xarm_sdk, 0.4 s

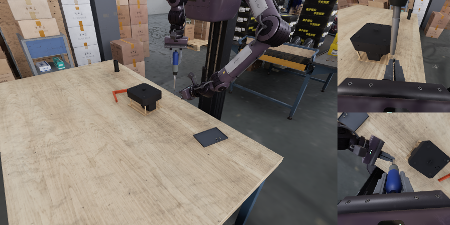R 322 57 1068, 0 0 -100, 71 -71 0, 30. L 315 64 885, 16 -90 -41, -98 -18 1, 2. Base. Camera 962 785 1394, -53 -64 -55, -78 63 1
right.set_servo_cartesian([321.8, 56.6, 1068.2, 179.8, 0.0, 45.0])
right.set_gripper_position(232)
left.set_servo_cartesian([315.4, 64.4, 884.7, 178.9, -65.8, -78.5])
left.set_gripper_position(17)
base.move(0.0, 0.0, 0.0)

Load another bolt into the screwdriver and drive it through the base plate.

right.set_servo_cartesian([322.0, 56.3, 1069.1, 179.8, -0.1, 45.0])
right.set_gripper_position(0)
left.set_servo_cartesian([315.3, 63.9, 884.6, 178.9, -65.7, -78.5])
left.set_gripper_position(0)
